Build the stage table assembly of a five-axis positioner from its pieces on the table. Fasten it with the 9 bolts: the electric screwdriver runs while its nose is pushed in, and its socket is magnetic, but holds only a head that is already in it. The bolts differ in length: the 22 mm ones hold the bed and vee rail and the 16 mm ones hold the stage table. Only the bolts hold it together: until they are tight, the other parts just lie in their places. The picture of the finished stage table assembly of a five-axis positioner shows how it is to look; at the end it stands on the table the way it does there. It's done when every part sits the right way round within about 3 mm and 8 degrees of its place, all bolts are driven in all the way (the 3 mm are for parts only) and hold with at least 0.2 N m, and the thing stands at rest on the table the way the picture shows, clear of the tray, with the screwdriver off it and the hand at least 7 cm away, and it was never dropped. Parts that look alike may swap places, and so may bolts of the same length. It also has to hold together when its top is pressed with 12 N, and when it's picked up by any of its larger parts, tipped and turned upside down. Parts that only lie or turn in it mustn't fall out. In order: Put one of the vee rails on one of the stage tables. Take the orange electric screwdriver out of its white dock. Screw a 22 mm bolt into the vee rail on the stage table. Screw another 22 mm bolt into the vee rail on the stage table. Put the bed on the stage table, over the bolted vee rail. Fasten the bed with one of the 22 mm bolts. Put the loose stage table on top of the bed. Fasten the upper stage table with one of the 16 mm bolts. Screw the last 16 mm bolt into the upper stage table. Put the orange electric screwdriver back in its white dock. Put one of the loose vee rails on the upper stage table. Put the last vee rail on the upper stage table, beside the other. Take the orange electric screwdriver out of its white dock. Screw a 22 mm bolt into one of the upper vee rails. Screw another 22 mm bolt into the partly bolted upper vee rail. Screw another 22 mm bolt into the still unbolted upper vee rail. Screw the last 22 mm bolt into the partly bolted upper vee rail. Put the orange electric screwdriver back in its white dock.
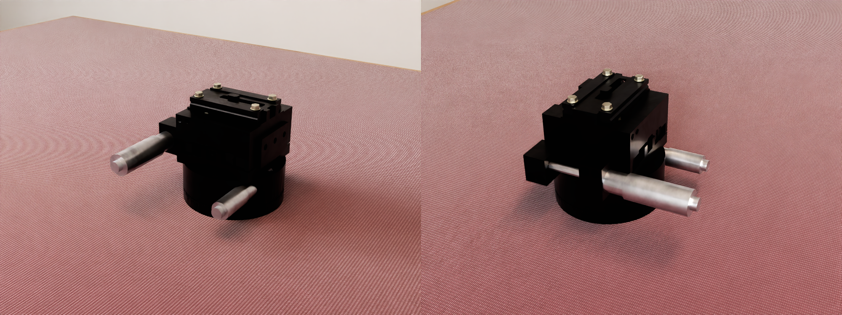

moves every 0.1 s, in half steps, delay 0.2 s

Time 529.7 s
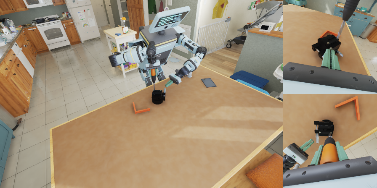C539 R510656492503600501401503489036e436619510 L536687497418538457453499588003e632654577

R537476498502438484500
R537476498499438484500
R537478498496436483500
R537480498495438482500
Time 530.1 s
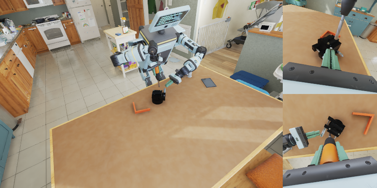C539 R518651491512599505417513445036e440618508 L536687497418538457453499588003e631653577

R534486502496440483500e517500494
R527494502496450486500
R518502503495464489500
R508504502497480492500
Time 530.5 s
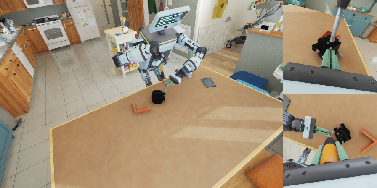C539 R526648491521597510453519414036e444619506 L536687497418538457453499588003e632654577

hold
R500498500
R500498500500500500500
R500498500
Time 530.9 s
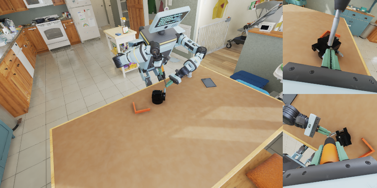C539 R528649492524596512465520408036e445620506 L536687497418538457453499588003e632654577

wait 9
R498504504
R494514509
R494516509
R498510504 L500498500
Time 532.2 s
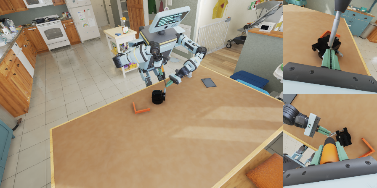C539 R527650492524596512465520408036e445621506 L536687497418538457453499588003e632654577

R501504502503504501500
R500502500503510501500 L500498500500500500500
R498502501504514502500
R498500501504518502500
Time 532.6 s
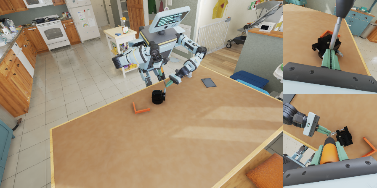C539 R527652493524596512463521409036e443622506 L536687497418539457453499588003e632654577

R501500502505524504500 L500496500
R501500502508530505500
R501500502508532505500
R500498500508534505500e498490501
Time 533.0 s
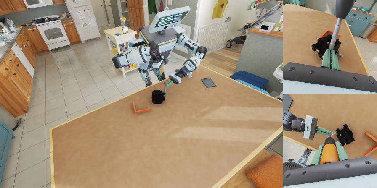C539 R527652493524596512448523417036e443622506 L536687497418539457453499588003e632653576

R500498500508534505500
R500498500508534505500
R500502500509534506500
R500498500508534505500
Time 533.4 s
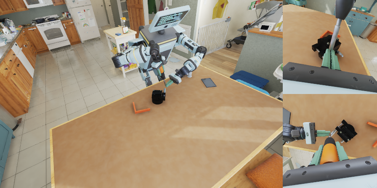C539 R527652493524596511428525435036e443620507 L536687497418538457453499588002e632653577

R500498500508534505500
R500498500508534505500
R500498500508534505500
R498498501508534505500
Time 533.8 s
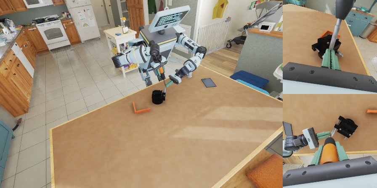C539 R527652493524597511413526458036e443620507 L536687497418538457453499588002e631653577

R498498501508534505500e497490502
R500498500508534505500 Le502498496
R500498500508532505500e501494502
R500500500508530505500
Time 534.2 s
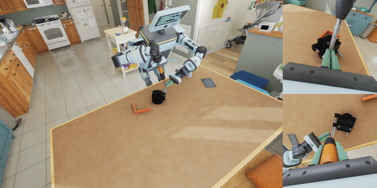C539 R527652493524597511405525484036e443620507 L536687497418538457453499588003e631653577

R500492500504522502500
hold
hold
hold
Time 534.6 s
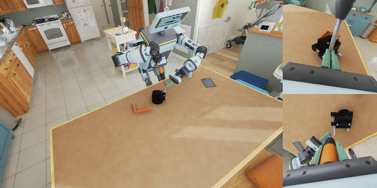C539 R527652493523597511403523504036e443619507 L536687497418538457453499588002e632653576

hold
hold
hold
hold
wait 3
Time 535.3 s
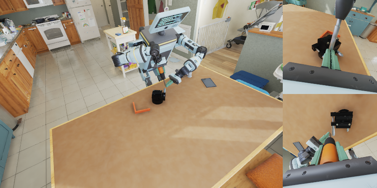C539 R527652493523597511403523504036e443619507 L536687497418538457453499588002e632653576

hold
hold
hold
hold
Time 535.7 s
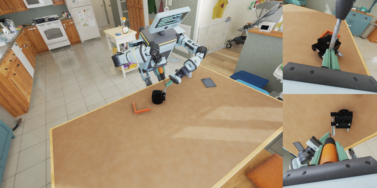C539 R527652493523597511403523504036e443619507 L536687497418538457453499588002e632653576

hold
hold
hold
hold
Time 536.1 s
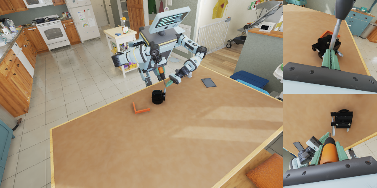C539 R527652493523597511403523504036e443619507 L536687497418538457453499588002e632653576

hold
hold
hold
hold
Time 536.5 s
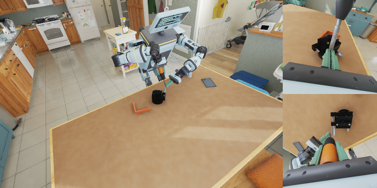C539 R527652493523597511403523504036e443619507 L536687497418538457453499588003e632653576

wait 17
L500500500500500500515
L500500500500500500512
hold
hold
L505500504499500498500
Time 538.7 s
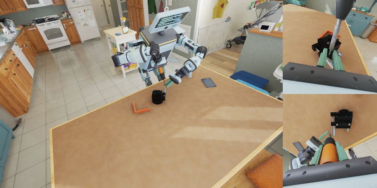C539 R527652493523597511403523504036e443619507 L536687497418538457453499588015e632653576

L524494515497502495500
R493496497499502503500 L545488526490508488500
R472488487497502509500 L558494531475516473500
R446480475491500515500 L565502534465524461500
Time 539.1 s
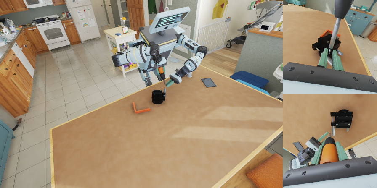C539 R527652493523597511403523504036e443619507 L538686498419539457453501588015e634652577

R423480466486500523500 L566508536462530456500
R418490465486500526500e477488512 L566512536462534456500e539476534
R440508474490500521500 L569512537462534456500
R467518486493500514500 L573514536465536456500
